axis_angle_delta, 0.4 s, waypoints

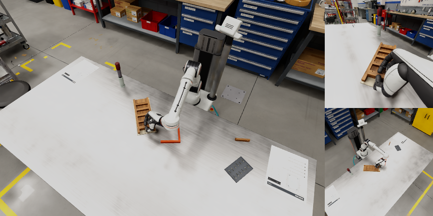R 635 -104 789, 34 -37 -86, -74 -67 0, 0, tips 24 52 154, 26 81 157, 9 63 91, -14 60 81, -31 58 74. Base. Camera 1155 350 1847, -53 -32 -78, -52 86 0

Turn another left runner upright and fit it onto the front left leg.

position: -0.1 -0.1 -0.7; rotation: -0.80 -0.40 -0.45 1.1; thumb: 0.0 -0.2 0.0; index: 0.0 0.1 0.0; middle: 0.0 0.0 0.0; ring: 0.0 0.0 0.0; little: 0.1 0.0 0.0
base: 0.0 0.0 0.0
